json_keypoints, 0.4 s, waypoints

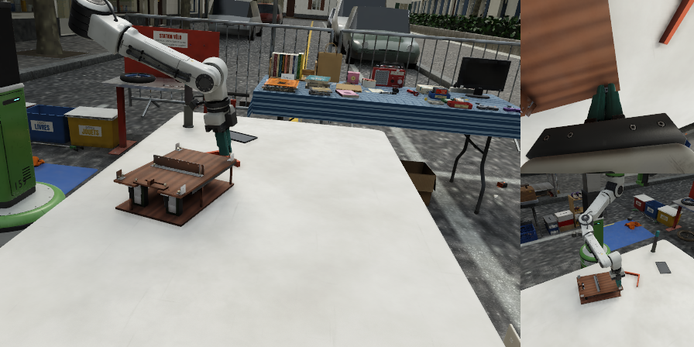R 826 -234 872, 18 10 -98, 25 96 15, 6. Base. Camera 1058 -1394 1266, -10 93 -36, 99 13 7
{"arm": {"points": [804.6, -246.2, 989.1, 822.4, -246.3, 869.7, 829.0, -221.3, 873.5]}, "base": [0.0, 0.0, 0.000]}

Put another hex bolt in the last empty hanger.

{"arm": {"points": [804.4, -246.3, 980.9, 823.1, -243.4, 861.9, 828.2, -224.3, 864.9]}}
